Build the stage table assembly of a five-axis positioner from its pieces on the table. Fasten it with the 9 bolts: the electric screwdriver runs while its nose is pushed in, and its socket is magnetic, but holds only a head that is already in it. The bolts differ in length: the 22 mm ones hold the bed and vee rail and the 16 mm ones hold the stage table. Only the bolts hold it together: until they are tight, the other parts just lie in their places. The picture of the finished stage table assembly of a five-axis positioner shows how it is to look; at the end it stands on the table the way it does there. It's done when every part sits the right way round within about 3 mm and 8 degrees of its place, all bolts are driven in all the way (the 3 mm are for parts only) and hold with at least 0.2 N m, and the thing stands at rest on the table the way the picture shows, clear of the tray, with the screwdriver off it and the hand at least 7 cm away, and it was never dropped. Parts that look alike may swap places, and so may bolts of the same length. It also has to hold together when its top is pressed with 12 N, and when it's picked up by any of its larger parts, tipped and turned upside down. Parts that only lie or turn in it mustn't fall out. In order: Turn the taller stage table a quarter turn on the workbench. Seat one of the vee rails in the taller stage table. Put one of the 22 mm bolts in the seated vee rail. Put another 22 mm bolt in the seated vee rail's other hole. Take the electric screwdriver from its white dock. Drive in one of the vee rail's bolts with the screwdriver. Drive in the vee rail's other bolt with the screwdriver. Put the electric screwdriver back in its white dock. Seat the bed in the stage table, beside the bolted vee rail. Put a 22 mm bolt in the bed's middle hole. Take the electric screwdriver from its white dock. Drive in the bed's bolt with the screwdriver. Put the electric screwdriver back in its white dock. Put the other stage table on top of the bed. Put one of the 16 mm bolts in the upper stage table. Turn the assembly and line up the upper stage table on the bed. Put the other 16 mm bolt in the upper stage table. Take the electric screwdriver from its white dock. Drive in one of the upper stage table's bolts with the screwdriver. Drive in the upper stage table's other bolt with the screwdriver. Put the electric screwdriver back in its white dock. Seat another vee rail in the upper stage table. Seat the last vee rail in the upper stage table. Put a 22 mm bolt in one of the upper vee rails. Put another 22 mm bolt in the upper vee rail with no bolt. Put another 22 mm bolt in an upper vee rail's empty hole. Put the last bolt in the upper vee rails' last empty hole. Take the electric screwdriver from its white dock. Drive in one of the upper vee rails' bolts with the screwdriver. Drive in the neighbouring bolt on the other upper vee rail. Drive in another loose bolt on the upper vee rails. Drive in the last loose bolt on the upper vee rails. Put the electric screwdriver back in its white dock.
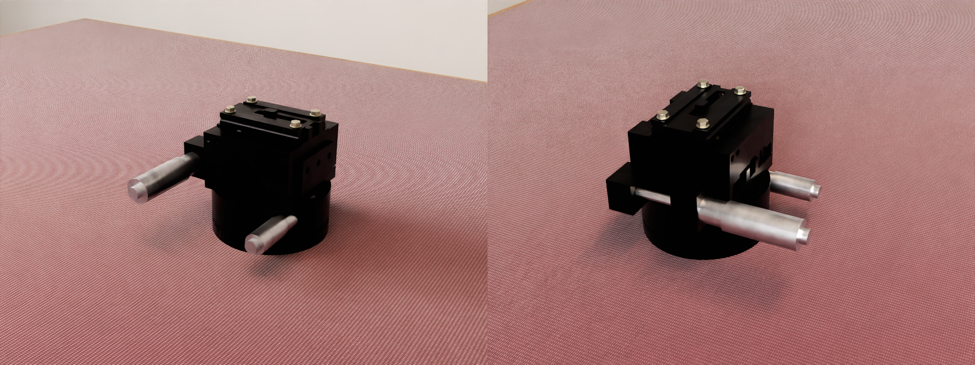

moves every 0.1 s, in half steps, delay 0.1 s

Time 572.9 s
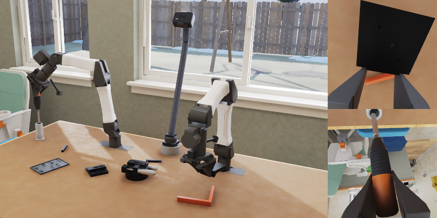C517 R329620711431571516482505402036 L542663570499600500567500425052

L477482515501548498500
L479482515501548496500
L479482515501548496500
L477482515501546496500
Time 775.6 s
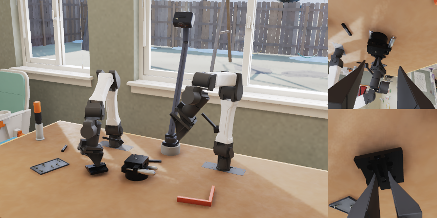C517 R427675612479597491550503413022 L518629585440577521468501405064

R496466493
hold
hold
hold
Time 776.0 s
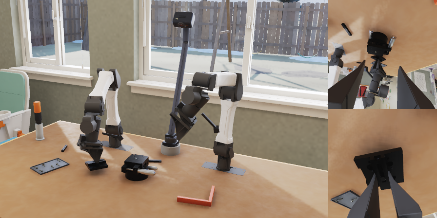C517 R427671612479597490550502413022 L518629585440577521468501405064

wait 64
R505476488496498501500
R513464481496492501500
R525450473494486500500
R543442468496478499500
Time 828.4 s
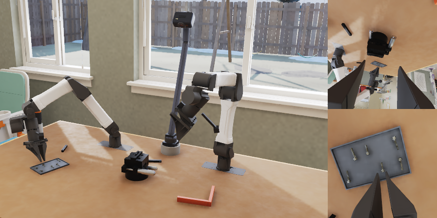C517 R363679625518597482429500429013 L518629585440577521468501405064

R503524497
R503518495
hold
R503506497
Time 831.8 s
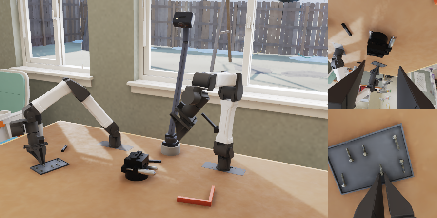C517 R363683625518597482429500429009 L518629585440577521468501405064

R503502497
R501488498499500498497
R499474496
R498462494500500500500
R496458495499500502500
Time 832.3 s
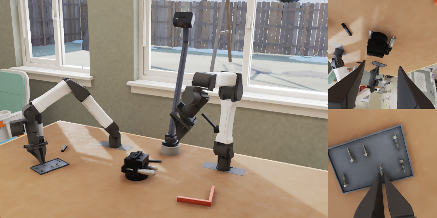C517 R363681625519597482429501429008 L518629585440577521468501405064

R497462497
R498468499
R499478496
hold
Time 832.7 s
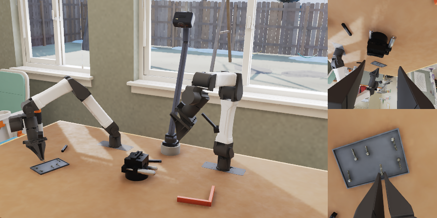C517 R363676625519597482429500430008 L518629585440577521468501405064

hold
hold
hold
R499490498
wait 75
R506488492497494503500
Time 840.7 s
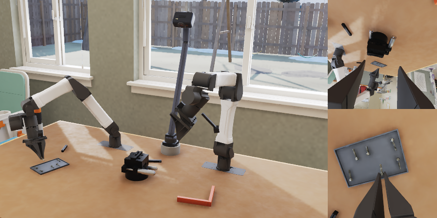C517 R363675625518597482429500429008 L518629585440577521468501405064

R519482482493482504500
R534478473487470504500
R545476470483462505500
R549476470481458506500
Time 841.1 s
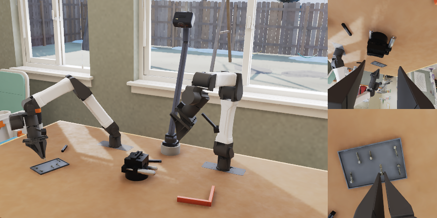C517 R366673622519596479438495422008 L518629585440577521468501405064

R551476470479458506500
R551476470479458506500
R551476470479458506500
R552476472479456506500
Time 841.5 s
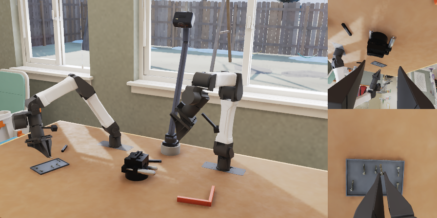C517 R375669617521594473459484410008 L518629585440577521468501405064

R553478474479456506500
R553478475477458507500
R555478475478458509500
R554478477478458509500
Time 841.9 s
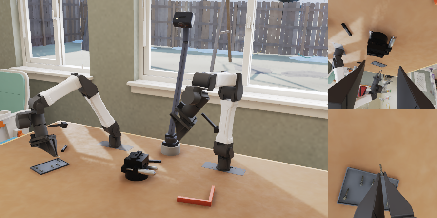C517 R383666612525591468483471406008 L518629585440577521468501405064

R554478479478456509500
R553480482477458507500
R554480484477458507500
R552480486475458508500
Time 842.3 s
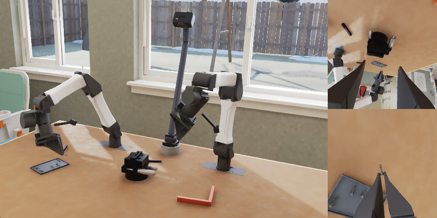C517 R392662609530588463508459409008 L518629585440577521468501405064

R552480486475458508500
R551480489476458509500
R551480489476460509500
R551482489475460508500
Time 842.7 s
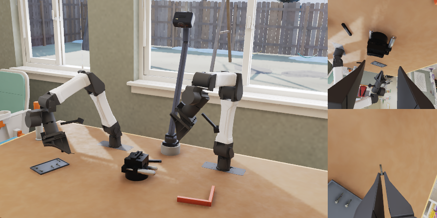C517 R401659606535584459532448421008 L518629585440577521468501405064

R551480489475460508500
R551480491473458508500
R552480492473460508500
R551484495473460508500
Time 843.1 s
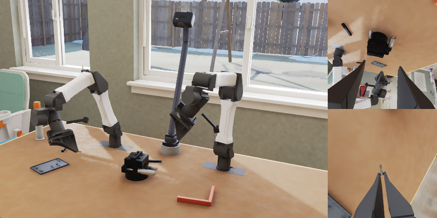C517 R409657605541580456551440439008 L518629585440577521468501405064

R549486496473460508500
R548488494473460508500
R550488493473460506500
R550490493471462507500
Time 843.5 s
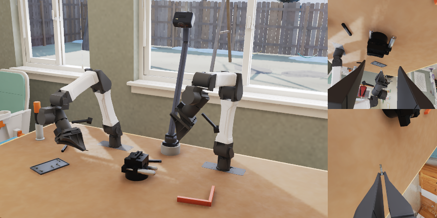C517 R417655604548575455566435462008 L518629585440577521468501405064

R549492496471462507500
R549494497471462507500
R547494498471462507500
R547494498471462507500
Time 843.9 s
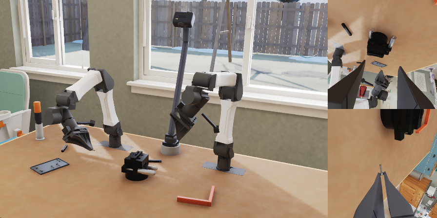C517 R426654603555570455574434489008 L518629585440577521468501405064

R547494498469462507500
R549494497468462506500
R550494499468462506500
R551494501468464506500
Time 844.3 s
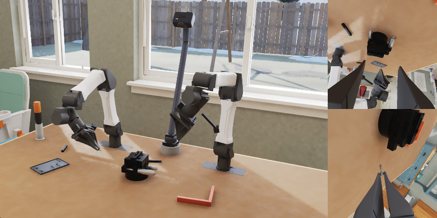C517 R433653602563564456576438517008 L518629585440577521468501405064

R549494502468464506500
R549494504466464504500
R549494504466464504500
R550492506466466504500
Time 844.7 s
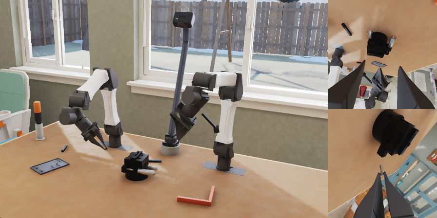C517 R442652603570558458571446544008 L518629585440577521468501405064

R548492506468466504500
R549492508467466502500
R550492508465466502500
R551492510465466500500
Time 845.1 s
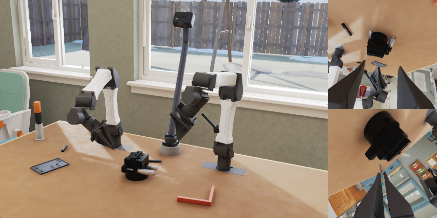C517 R450651604577552463561458567008 L518629585440577521468501405064

R551490510465466500500
R549490510465466500500
R550490512463468501500
R548490515462468499500
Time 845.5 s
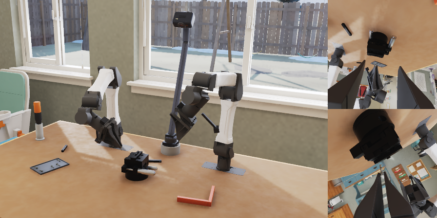C517 R458650605583546468546474585008 L518629585440577521468501405064

R549488516464468498500
R549488516463468497500
R552490520463468497500
R547500517468472497500
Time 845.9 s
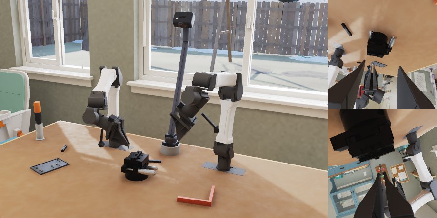C517 R466648607589539475530493595008 L518629585440577521468501405064

R533518513479482498500
R519530507487490500500
R507534504
R505524503
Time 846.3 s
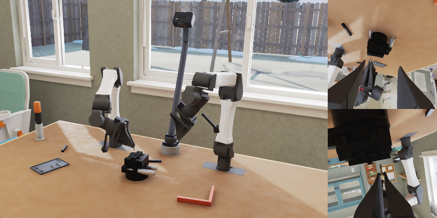C517 R471652609591536480520505598008 L518629585440577521468501405064

R504514501499498498500
hold
hold
hold
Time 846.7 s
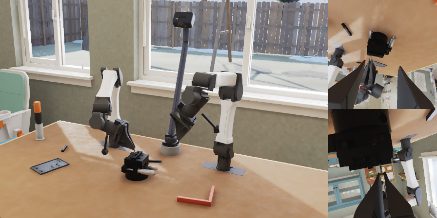C517 R471654609591535480519505598008 L518629585440577521468501405064

hold
hold
hold
hold
hold
hold
hold
hold
hold
hold
hold
hold
hold
hold
hold
hold
hold
hold
hold
hold
hold
hold
hold
hold
hold
hold
hold
hold
hold
hold
hold
R502504501
hold
hold
hold
hold
hold
hold
hold
hold
hold
hold
hold
hold
hold
hold
hold
hold
hold
R502504501
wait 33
R502506501
R500516500501500502500
R500522500501500504500
hold
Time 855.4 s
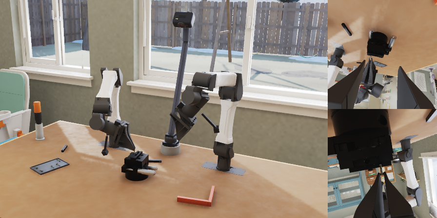C517 R471655609591536480519505598008 L518629585440577521468501405064

R500510500
hold
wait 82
R502508499
R502510499
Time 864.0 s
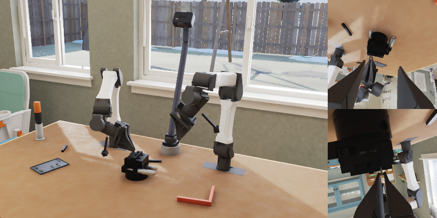C517 R471656609591537480519505598008 L518629585440577521468501405064

R501512502
R501512502
R503512503
hold
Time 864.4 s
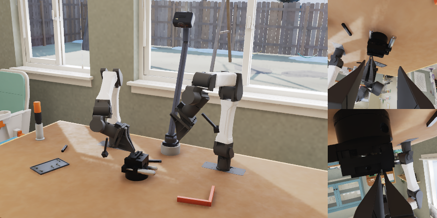C517 R471657609591537480519506598008 L518629585440577521468501405064

R501508502
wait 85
R502504499
R501504498
R501504498502500501504
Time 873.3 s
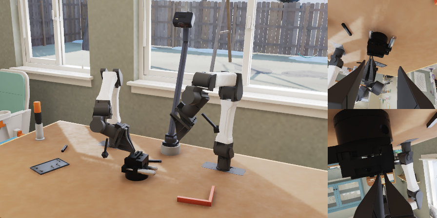C517 R471658609591537480519506598008 L518629585440577521468501405064

R501502498
hold
hold
hold
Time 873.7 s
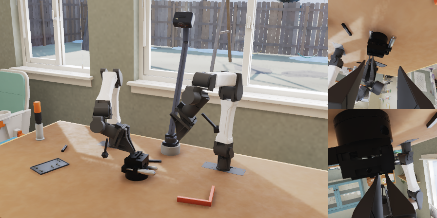C517 R471658609591537480519505598012 L518629585440577521468501405064

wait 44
R502500499500500500500
hold
hold
R500502500
hold
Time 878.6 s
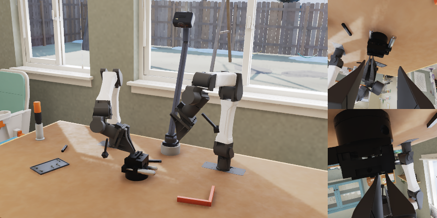C517 R471658609591537480520505598012 L518629585440577521468501405064

R502502501500498500500
hold
hold
R502500499
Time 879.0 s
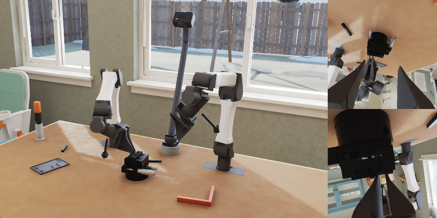C517 R471658609591537480519505598012 L518629585440577521468501405064

hold
hold
hold
hold
hold
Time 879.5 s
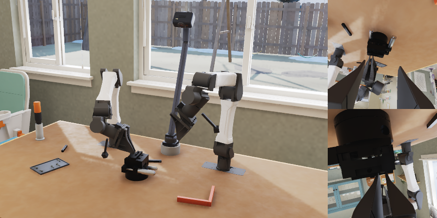C517 R471658609591537480519506598012 L518629585440577521468501405064

hold
hold
hold
hold
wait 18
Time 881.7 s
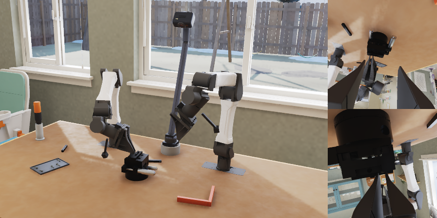C517 R471658609591537480519506598012 L518629585440577521468501405064

hold
hold
hold
hold
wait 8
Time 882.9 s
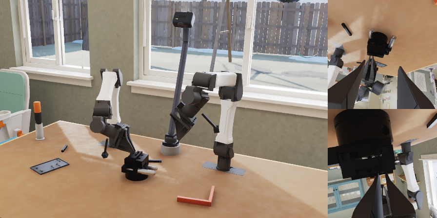C517 R471658609591537480519506598012 L518629585440577521468501405064

hold
hold
hold
hold
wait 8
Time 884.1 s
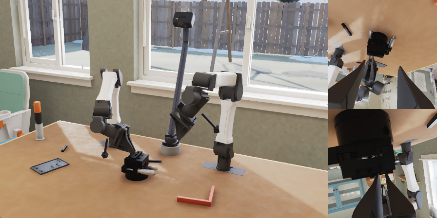C517 R471658609591537480519506598012 L518629585440577521468501405064

hold
hold
hold
hold
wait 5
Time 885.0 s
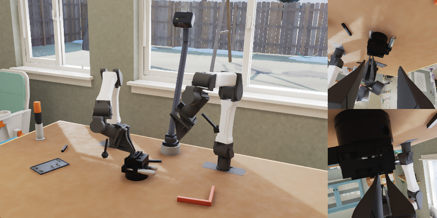C517 R471658609591537480519506598012 L518629585440577521468501405064

hold
hold
hold
hold
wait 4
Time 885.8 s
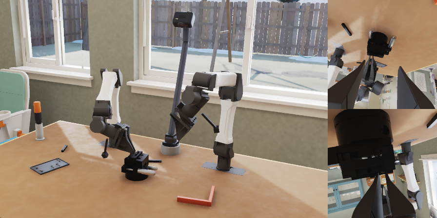C517 R471658609591537480519506598012 L518629585440577521468501405064

hold
hold
hold
hold
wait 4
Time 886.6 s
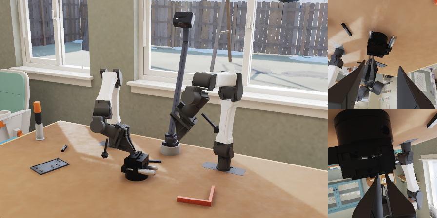C517 R471658609591537480519506598012 L518629585440577521468501405064

hold
hold
hold
hold
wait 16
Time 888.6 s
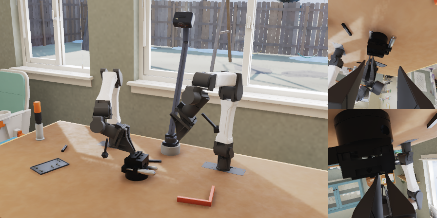C517 R471658609591537480519506598012 L518629585440577521468501405064

hold
hold
hold
hold
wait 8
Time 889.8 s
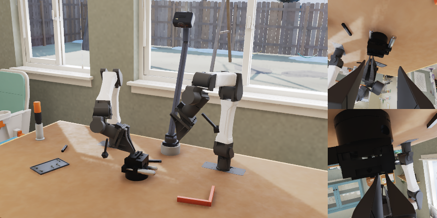C517 R471658609591537480519506598012 L518629585440577521468501405064

hold
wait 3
R496494501
R490484503
R485472505
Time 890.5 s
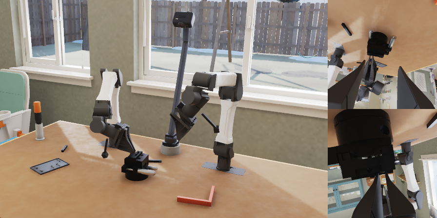C517 R471658609591537480519506598012 L518629585440577521468501405064

R478464505500500500505
R476460503505502503500
R476460505514504506500
R482468503522508510500
